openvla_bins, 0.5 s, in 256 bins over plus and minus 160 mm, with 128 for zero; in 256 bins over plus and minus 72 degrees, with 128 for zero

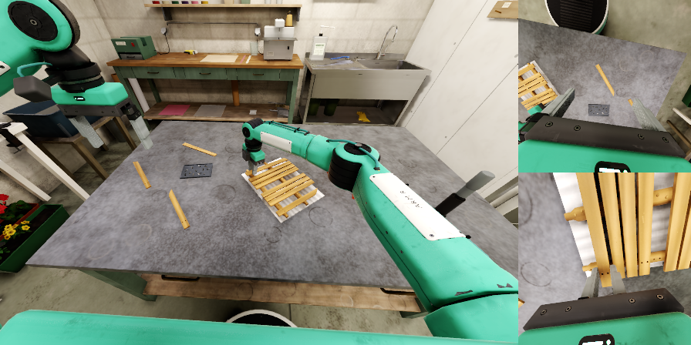R -30 -11 797, -5 74 67, 54 58 -61, 21. L -314 -69 393, 0 72 69, -100 -4 4, 110. Base. Camera 599, 0 -72 -69

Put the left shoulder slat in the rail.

129 134 133 128 128 128 0 128 128 128 128 128 128 255 128 128 128
